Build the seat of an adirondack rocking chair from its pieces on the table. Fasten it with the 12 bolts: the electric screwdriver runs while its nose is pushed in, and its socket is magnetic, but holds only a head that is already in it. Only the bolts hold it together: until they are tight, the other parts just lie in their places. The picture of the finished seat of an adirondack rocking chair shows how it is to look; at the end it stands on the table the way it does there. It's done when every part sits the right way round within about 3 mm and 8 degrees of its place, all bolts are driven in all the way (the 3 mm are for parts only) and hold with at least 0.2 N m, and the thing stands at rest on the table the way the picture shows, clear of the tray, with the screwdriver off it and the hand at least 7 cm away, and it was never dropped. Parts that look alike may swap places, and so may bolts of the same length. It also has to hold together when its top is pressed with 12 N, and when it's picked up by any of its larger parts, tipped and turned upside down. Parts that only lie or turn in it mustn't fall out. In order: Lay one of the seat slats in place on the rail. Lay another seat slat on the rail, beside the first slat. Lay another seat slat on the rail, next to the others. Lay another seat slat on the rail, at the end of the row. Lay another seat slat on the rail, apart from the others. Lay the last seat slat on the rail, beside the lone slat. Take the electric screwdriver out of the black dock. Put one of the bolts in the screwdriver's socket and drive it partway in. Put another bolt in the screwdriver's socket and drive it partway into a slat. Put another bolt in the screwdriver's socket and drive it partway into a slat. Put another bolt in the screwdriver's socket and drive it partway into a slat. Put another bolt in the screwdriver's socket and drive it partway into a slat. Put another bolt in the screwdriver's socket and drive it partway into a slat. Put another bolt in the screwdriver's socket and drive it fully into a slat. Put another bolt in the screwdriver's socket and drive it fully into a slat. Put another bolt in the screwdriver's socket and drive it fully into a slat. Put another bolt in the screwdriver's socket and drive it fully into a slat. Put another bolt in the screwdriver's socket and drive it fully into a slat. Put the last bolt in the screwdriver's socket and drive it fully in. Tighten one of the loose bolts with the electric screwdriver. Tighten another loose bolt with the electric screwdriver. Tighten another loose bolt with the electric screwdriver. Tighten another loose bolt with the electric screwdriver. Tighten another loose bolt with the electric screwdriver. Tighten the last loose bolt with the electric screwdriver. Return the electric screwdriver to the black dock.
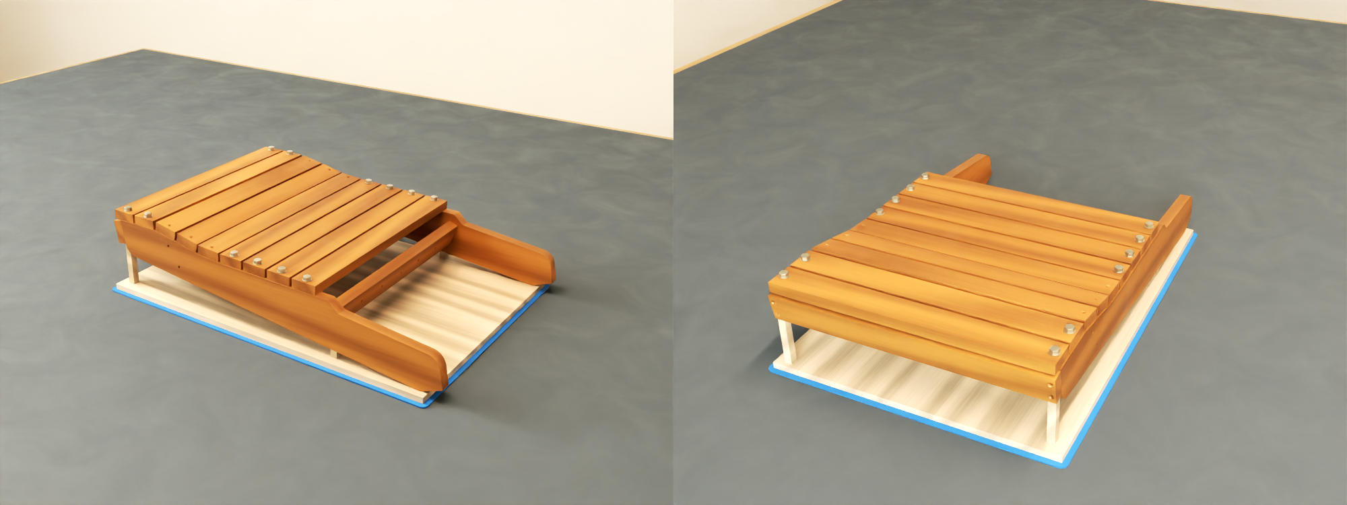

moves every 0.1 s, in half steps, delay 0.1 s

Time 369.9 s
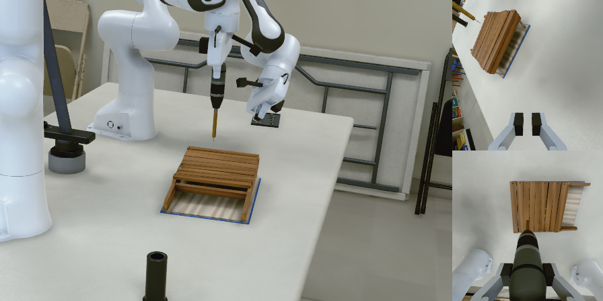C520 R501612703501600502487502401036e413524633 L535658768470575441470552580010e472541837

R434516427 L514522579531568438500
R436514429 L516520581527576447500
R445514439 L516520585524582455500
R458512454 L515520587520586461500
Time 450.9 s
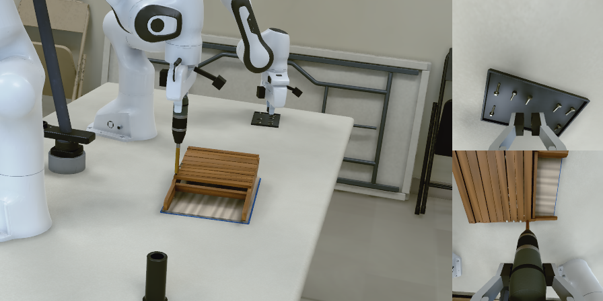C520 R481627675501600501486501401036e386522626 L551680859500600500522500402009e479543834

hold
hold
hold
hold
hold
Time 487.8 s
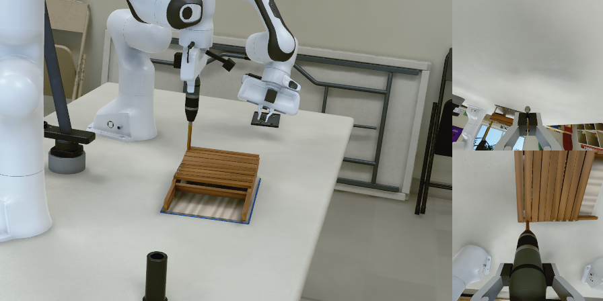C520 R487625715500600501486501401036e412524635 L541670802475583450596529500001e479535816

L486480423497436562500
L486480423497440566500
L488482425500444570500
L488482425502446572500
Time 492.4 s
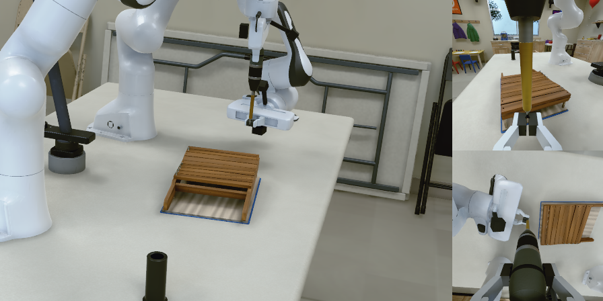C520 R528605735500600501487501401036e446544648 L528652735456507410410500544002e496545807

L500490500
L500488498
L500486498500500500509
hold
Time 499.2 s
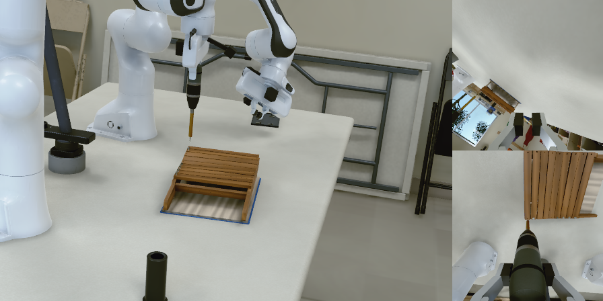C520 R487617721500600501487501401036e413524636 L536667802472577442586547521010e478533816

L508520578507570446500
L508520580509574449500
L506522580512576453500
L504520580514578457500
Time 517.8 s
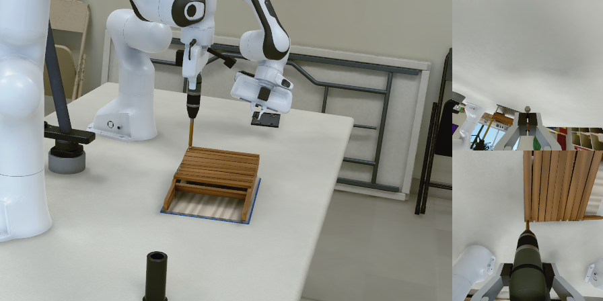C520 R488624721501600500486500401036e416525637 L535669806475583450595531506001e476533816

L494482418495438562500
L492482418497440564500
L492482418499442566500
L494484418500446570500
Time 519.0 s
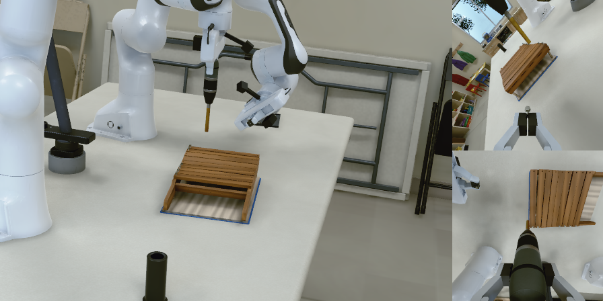C520 R501613725500600500487500401036e422527638 L529658753458529414435556551001e489539810

R594462533 L494484430508484576500
R590464533 L495488444505490560500
R578468532 L498490458502494544500
R561474525 L499494472502496530500
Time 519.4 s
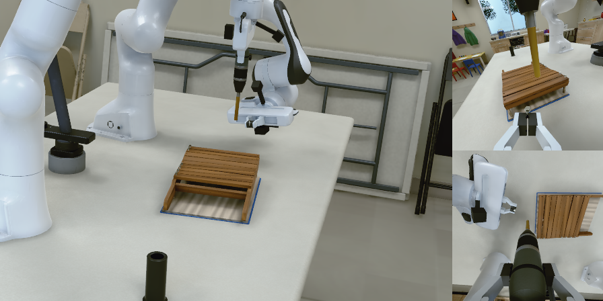C520 R521605732500600500487500401036e438537643 L528655739456512411411513545001e495544808

R539484518 L499498484501498518500
R521500511 L499500490501498512500
R510510505 L500500494
R504510502
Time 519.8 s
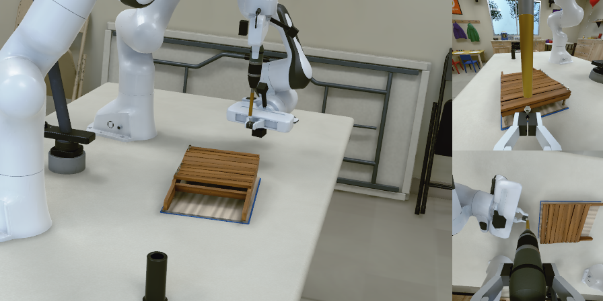C520 R528604735500600501487501401036e445544648 L528654735457506410410500543001e497546808

R502502500 L500500500
L500498500
hold
hold
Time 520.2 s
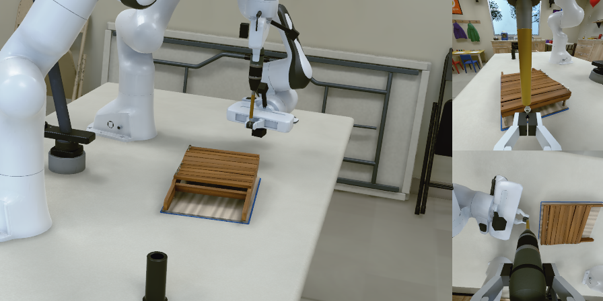C520 R529605735500600501487501401036e446544648 L528654735457507410410500543001e497546808

hold
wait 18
L500500500500500500509
L502496498
L502492498
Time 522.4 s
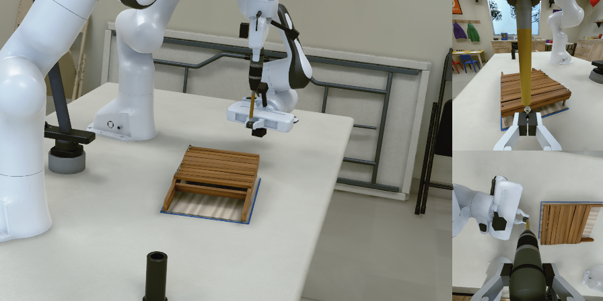C520 R529605735500600501487501401036e446544648 L528654735457507410410500543002e497546808

L502492498500500500509
L500492500
L500492500
L500492500
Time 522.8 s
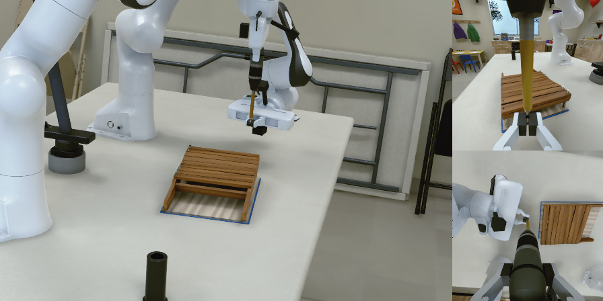C520 R529605735500600501487501401036e446544648 L528652735457506410410500543002e496545807

L500492500
L500490500
L500488500
L500488500500502500509
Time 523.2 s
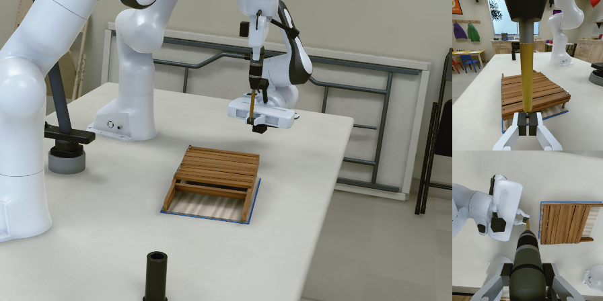C520 R529604735500600501487501401036e446544648 L528650735457507410410500543003e495544807

hold
R500506498
L500502498
L500504498
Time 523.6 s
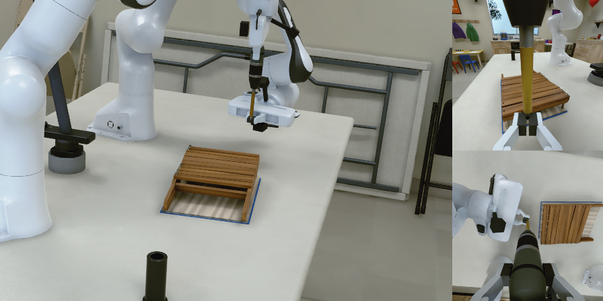C520 R529604735501600501487501401036e446544648 L528650735456507410410500544003e494543807

hold
L500500500
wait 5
L500496500
L500492500
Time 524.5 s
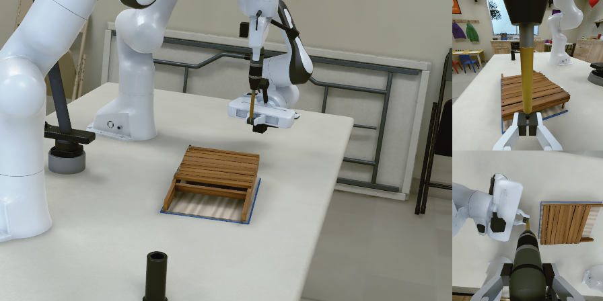C520 R529604735501600501487501401036e446544648 L528651735456507410410500544003e495544807

L500492500
L500492500
hold
hold
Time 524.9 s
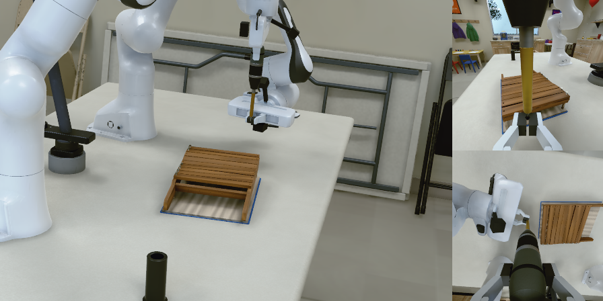C520 R529604735500600501487501401036e446544648 L528650735456507410410500544003e494543806

L500502500
L500506500
hold
hold
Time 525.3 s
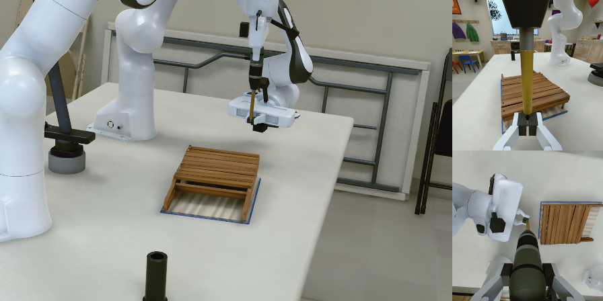C520 R529605735501600501487501401036e446544648 L528650735456507410410500544002e495543807

hold
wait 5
L500500500500498500514
L500500500500498500512
L500500500500500500500
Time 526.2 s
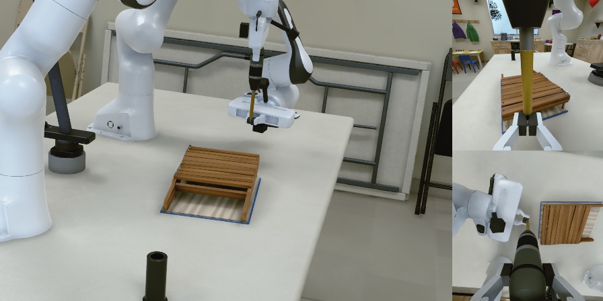C520 R529605735500600501487501401036e446544648 L528650735457507410410500544002e495543807

hold
hold
L500500500
hold
hold
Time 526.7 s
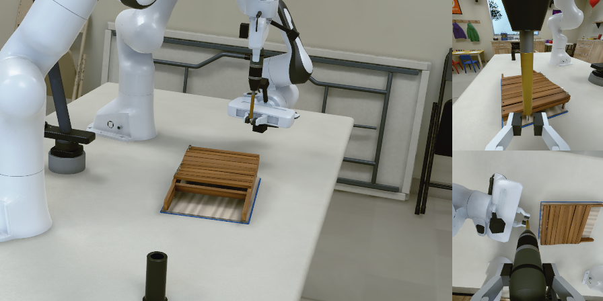C520 R529605735500600501487501401036e446544648 L528650735457507410410500544014e495543807

hold
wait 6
R496496492 L502500508
R491496482 L509500518500500500496
R494500462 L516502539500500492500
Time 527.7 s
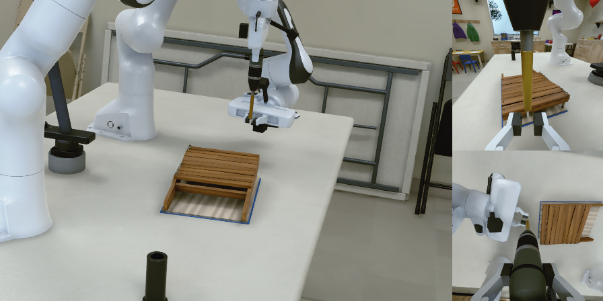C520 R528605734501600501487501401036e445543647 L529650736457507410410500544014e495543807

R499508438 L521506561497502480500
R504516416 L522512577494506454500e489498529
R505522406 L518520581492510428500
R507526400 L518522583492516414500
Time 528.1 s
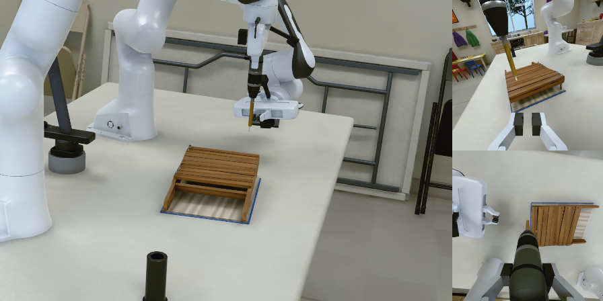C520 R528608720501600501487501401036e440537641 L533652750457515411414524546010e494543811

R511526397 L516522583491522412500
R511526399 L516520585492526414500
R511524405 L514518583494530416500
R510518419 L514518583496534418500
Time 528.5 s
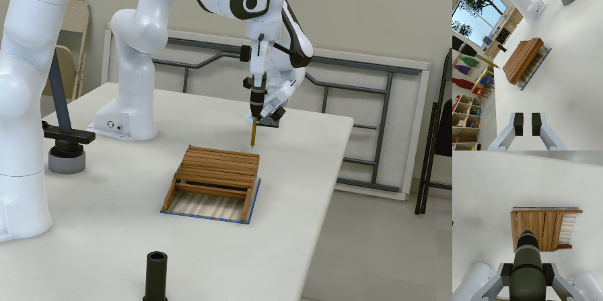C520 R530614698501600501487501401036e434531633 L537657768459537416456573553010e489540814

R507514438 L512522585496538420500
R502512462 L512522585496544422500
R501514484 L512522583496548424500
R500512496 L514520581498552426500
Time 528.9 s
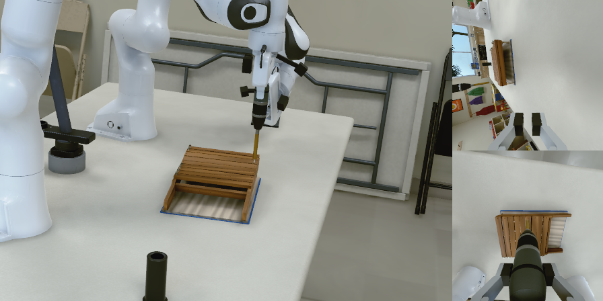C520 R531618686501600501487501401036e431529630 L539661786463557426523582552010e484538816

R500508500 L514520583500554428500
R500502500 L514520585502558432500
L512524585503562436500
R500498500 L512522585503564438500e487500521
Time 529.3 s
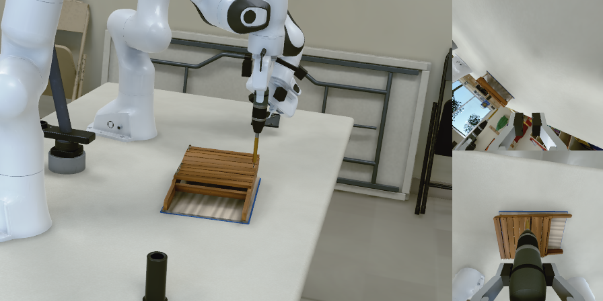C520 R531620686501600501486501401036e432530630 L543666805470575440579554528010e481537819

L511520588505568442500
L511518588509570445500
R500498500 L512520585509572449500
L512520585512576453500
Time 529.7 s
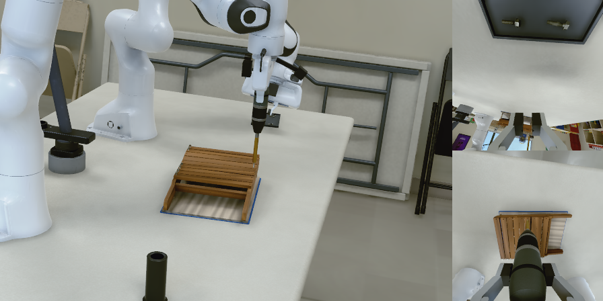C520 R531620686501600501486501401036e432530630 L545670824479588457597514480010e479537823

L512520583514578457500
L514518583516578461500
L514520585516580465500
L516520585518580469500
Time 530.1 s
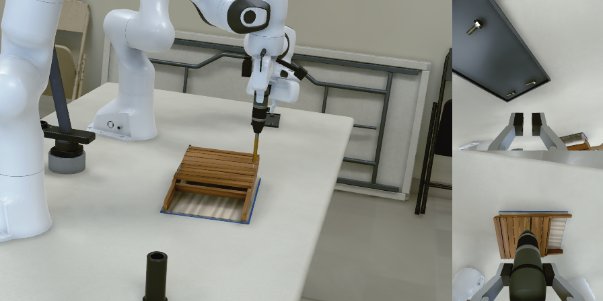C520 R531620686501600501486501401036e432530630 L548674843488596476569491428010e478539828

L514522583521578473500
L514520569519568479500
L509516556515554487500
L508510538512538491500
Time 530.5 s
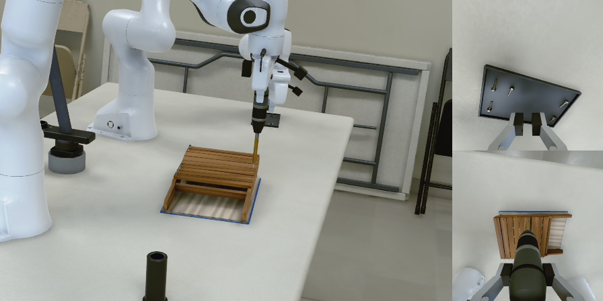C520 R531620686501600501486501401036e432530630 L551678860497600493518494402010e478542834

L505506524508524494500
L503504514506514496500
L503502510504508498500
L502502506502504500500
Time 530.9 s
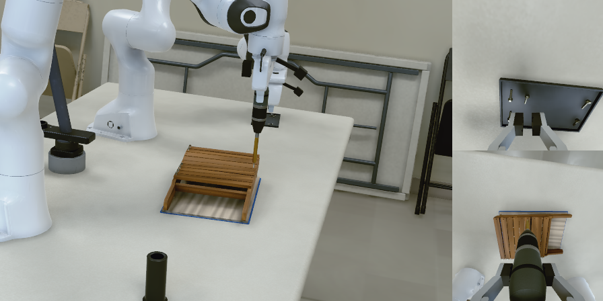C520 R531620686501600501486501401036e432530630 L552679865500600499500499400010e478544837

hold
hold
hold
hold
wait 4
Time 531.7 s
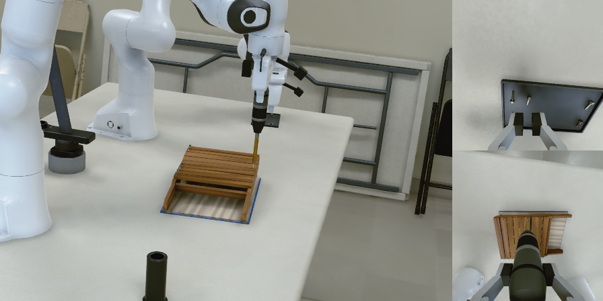C520 R531620686501600501486501401036e432530630 L552680865500600500499500400010e479545837

hold
hold
hold
hold
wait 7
